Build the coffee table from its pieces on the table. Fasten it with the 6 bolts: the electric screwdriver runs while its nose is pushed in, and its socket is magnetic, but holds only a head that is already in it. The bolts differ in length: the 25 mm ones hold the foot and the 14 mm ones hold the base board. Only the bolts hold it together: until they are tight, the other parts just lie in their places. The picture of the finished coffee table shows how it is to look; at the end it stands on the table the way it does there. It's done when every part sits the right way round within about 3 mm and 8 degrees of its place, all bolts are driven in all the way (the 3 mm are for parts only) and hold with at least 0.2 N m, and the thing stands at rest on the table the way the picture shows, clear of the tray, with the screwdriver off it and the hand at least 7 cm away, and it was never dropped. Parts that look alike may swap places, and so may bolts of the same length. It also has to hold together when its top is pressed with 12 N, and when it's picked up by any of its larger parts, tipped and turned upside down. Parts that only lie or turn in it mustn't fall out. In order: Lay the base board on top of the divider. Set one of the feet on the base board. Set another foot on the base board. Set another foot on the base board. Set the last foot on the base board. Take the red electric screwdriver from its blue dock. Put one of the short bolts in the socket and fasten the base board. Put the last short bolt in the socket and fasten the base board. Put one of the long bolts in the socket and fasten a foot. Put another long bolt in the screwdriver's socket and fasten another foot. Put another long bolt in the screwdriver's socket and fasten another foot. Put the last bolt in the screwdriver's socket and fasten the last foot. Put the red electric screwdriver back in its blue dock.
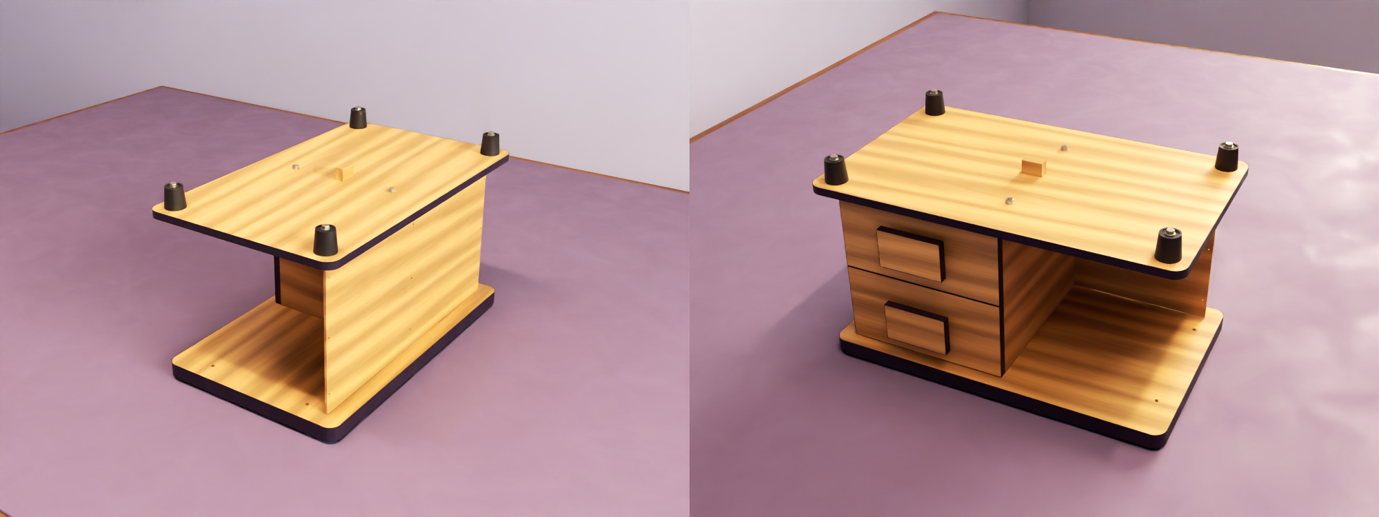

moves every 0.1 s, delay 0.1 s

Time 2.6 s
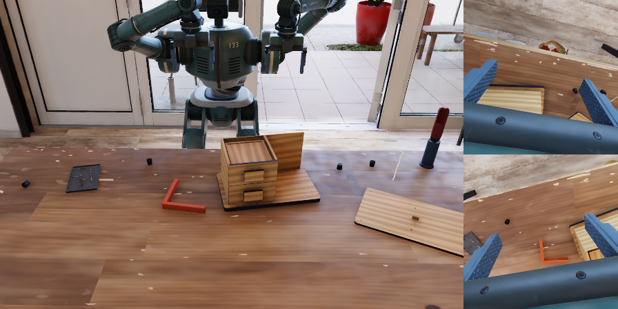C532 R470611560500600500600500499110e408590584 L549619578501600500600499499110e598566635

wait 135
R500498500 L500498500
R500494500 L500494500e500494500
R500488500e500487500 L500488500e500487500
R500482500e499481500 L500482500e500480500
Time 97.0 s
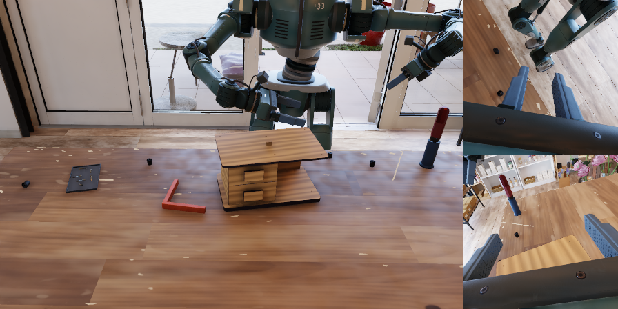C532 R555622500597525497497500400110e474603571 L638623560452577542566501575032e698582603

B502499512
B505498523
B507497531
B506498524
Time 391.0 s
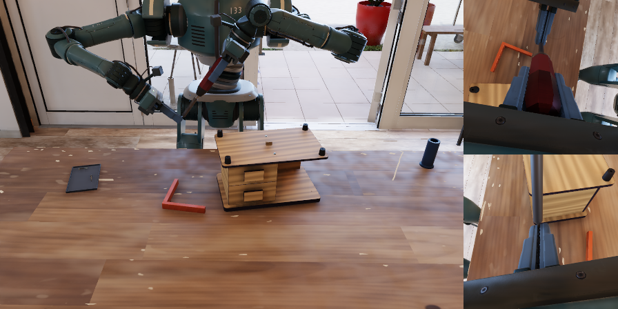C532 R464634512576565499513484402002e366589561 L488600513443582499500501600031e588582532

R500500501505505500500 L500500500477534500500
R500500501504503500500 L499500499471543501500
R500499501504503500500 L499499499470545501500
R500500501504503500500 L499499499469545500500
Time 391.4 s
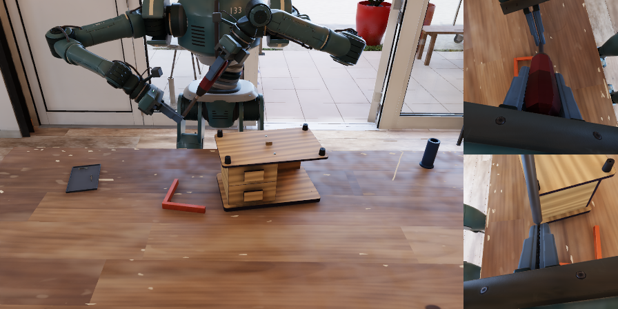C532 R464634513576564499506492401002e366588561 L488600513442582499545533583031e587584531

R500500501504503500500 L499499500469545501500
R500500501504503500500 L500499500469545500500
R500499501504504500500 L500499499470543500500
R500499501503503500500 L499499499480529500500
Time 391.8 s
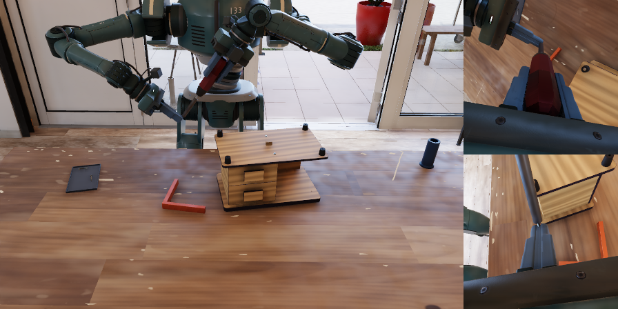C532 R464633513576565499501498400000e366588561 L488600513442582499580557517031e586586531

L499499500492512500500
hold
hold
hold
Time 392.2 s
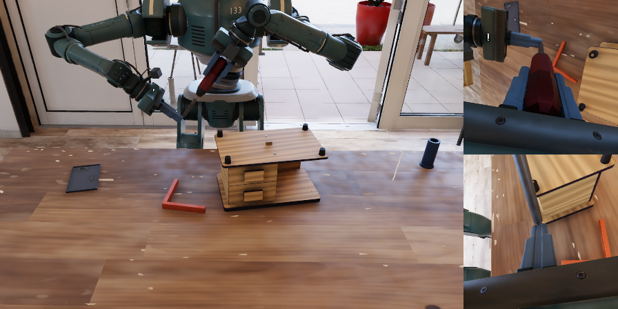C532 R464633513576565499499500400000e365588561 L488600512442582500582558496031e585587530

hold
hold
hold
hold
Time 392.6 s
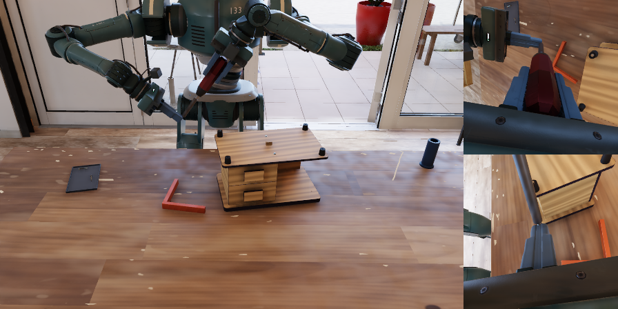C532 R464633513576565499499500400000e365588561 L488600512442582500582557496031e585587530

hold
hold
R501501500500500500518
hold
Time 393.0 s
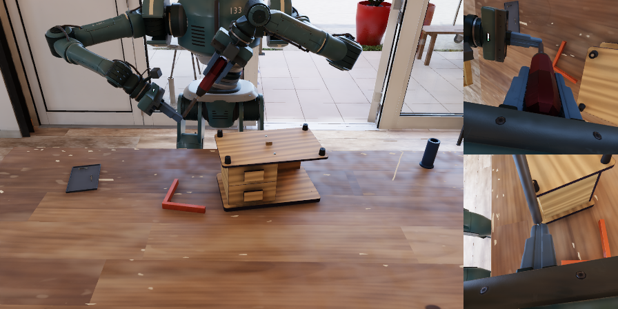C532 R464633513576565499499500400000e365588561 L488600512442582500582557496031e585587530

R500500500
hold
hold
R500500500
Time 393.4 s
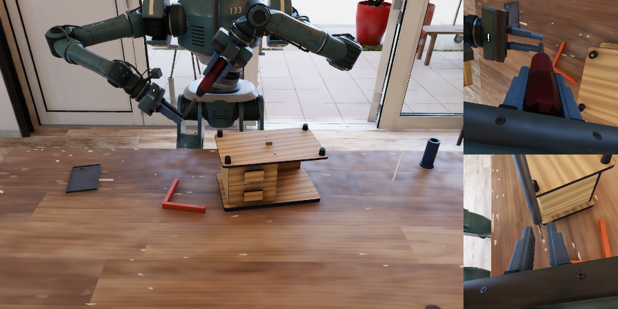C532 R464633513576565499499500400018e366588561 L488600512442582500582558496031e585587530

hold
hold
hold
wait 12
L503496500505493501500
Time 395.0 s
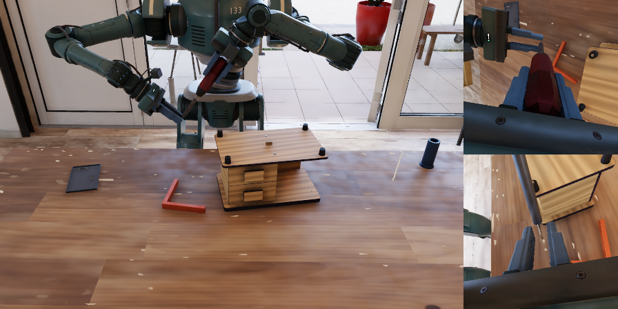C532 R464633513576565499499500400018e366588561 L488600512442582500582558496031e585587530

L509489501514480500500
L513482501522469500500
L514479501525464500500e511482505
Re500499500 L512482498522465499500
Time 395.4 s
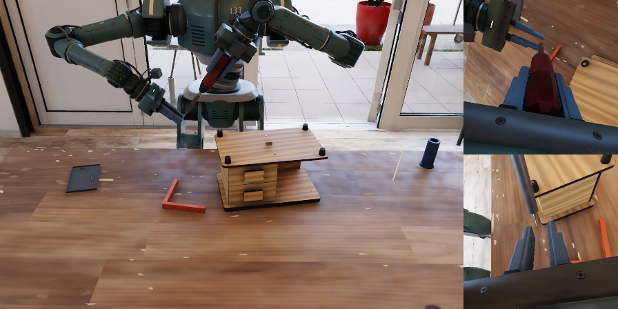C532 R464633513576565499499500400018e366588561 L491596513442582500579555527031e587584531

L509488493517469496500e502483501
L507493490513472493500
L506497490512473492500
R498500500500499500500 L505495489511473493500
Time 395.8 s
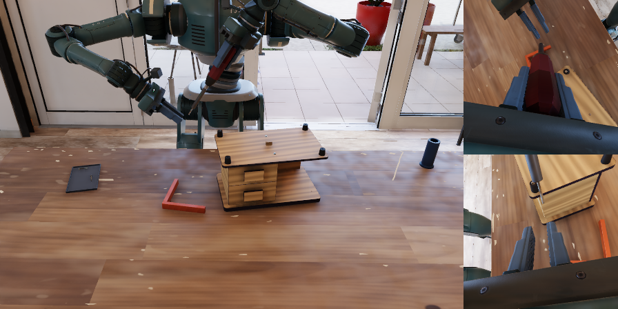C532 R464633513576565499499500400018e366587561 L495591510448585496557538573031e589577532

R495500500500497501500 L504496487511472493500
R493500500500495502500 L504497485510471493500
R491501499500495503500 L504498484510471493500
R488502500500493504500 L504498485510471493500
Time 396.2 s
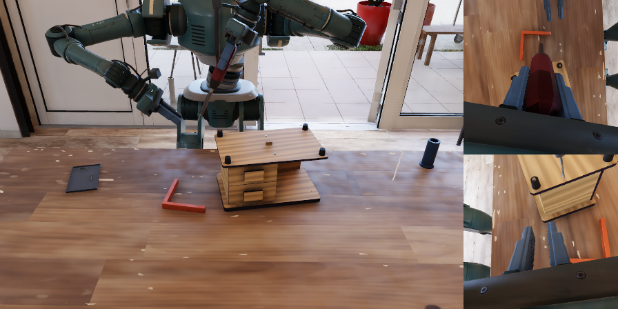C532 R463634513575566502503500400018e366587561 L497590505460591492525520595031e585570530

R483503501499489505500 L504498484509470493500
R478504501499486507500 L504499483508470493500
R476505500499485508500 L503499482508470493500
R472507499498482509500 L503499476508472492500
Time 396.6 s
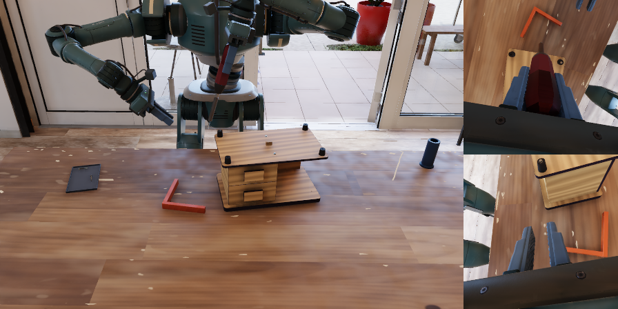C532 R455635513569571512518499402018e366587560 L499590498474596490483505598031e579564528

R462510500496476512500 L505500465507477488500
R454514500494472514500 L507503461507482486500e461483494
R453519500492471513500e503495494 L506508465506486488500e464484497
R453523500491471512500 L505510476504491492500
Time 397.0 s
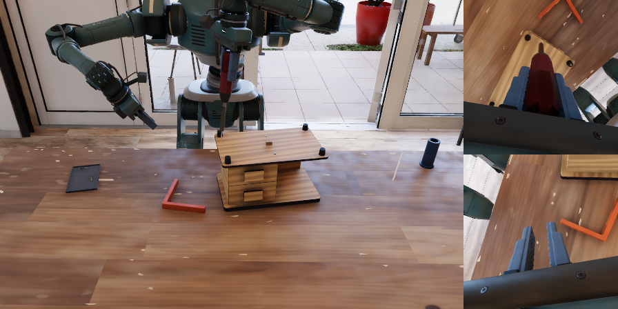C532 R440639513550582528549500413018e368586557 L501590485493600496450500587031e566559525

R454526500490472511500 L502511488
R454529501490472511500 L500511497
R455529501489472509500 L499508500500500500500
R456527500487472507500 L500503500
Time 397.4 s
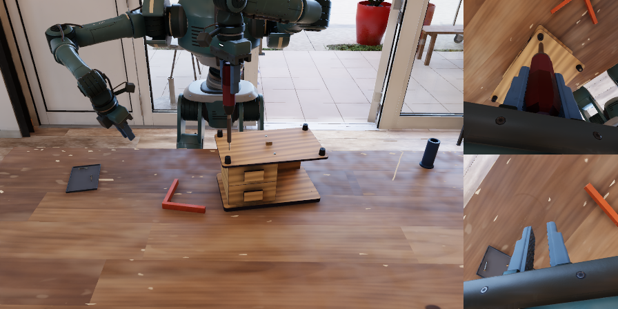C532 R420650512523592531580500440018e367586558 L502595478500600500443500582031e559558524

R456528500486473506500
R456529500486473505500 L500499501
R457529501486472504500e489499524
R459529501487474502500
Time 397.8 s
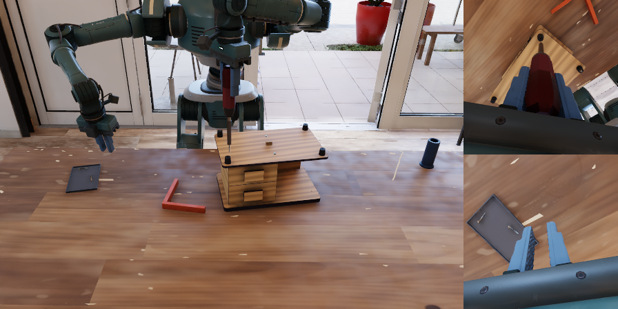C532 R402662512505598517597499477018e363587565 L502596478500600500443500582031e559559524

R463530500488477501500
R472531500491483500500
R485531500495491500500
R495526499
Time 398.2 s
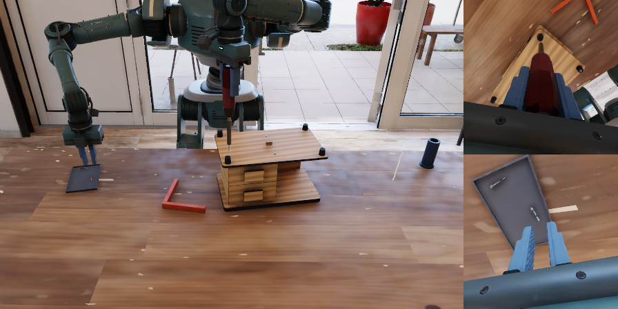C532 R386674512500600502599500510018e360588574 L502597478500600500443500582031e559558524

R500518499
R500509500
R501504501
hold
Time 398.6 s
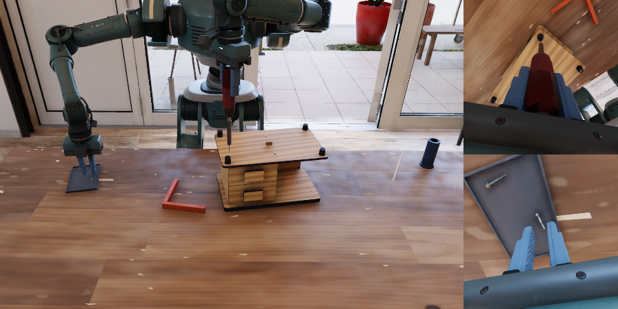C532 R385683512500600500599500513018e361590572 L502597478500600500443500582031e559558524

R500500500
hold
hold
hold
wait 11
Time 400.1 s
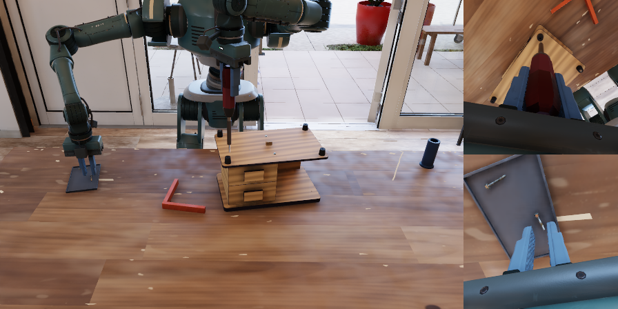C532 R385683512500600500599500513018e361590572 L502597478500600500443500582031e559558524

hold
hold
hold
hold
hold
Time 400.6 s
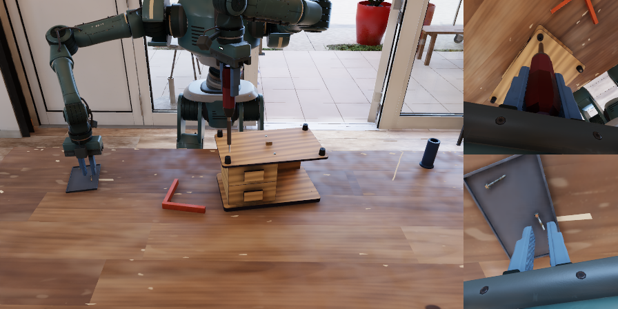C532 R385683512500600500599500513018e361590572 L502597478500600500443500582031e559558524

hold
hold
hold
hold
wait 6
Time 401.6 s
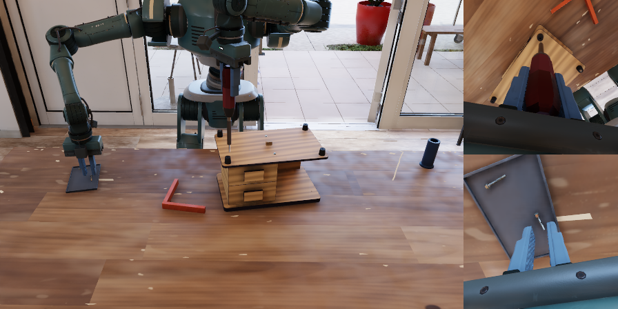C532 R385683512500600500599500513018e361590572 L502597478500600500443500582031e559558524

hold
hold
hold
hold
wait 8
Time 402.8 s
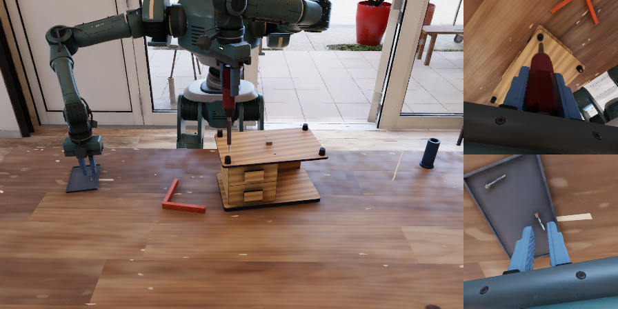C532 R385683512500600500599500513018e361590572 L502597478500600500443500582031e559558524

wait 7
L499499500
L498500497
L497502494
L498504495
L499504498
